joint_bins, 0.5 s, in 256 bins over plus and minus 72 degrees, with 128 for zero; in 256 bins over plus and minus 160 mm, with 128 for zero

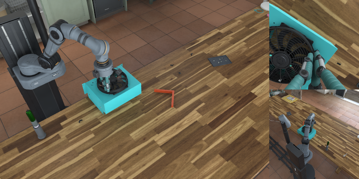R joints -40 12 26 83 -24 84 108, 524 285 182, 0 0 -100, 97 -24 0, 5. Torso joints 661. Base. Camera 1436 -143 1205, -57 39 -72, 59 80 -4

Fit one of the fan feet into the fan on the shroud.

128 128 127 129 128 128 128 0 128 128 128 128
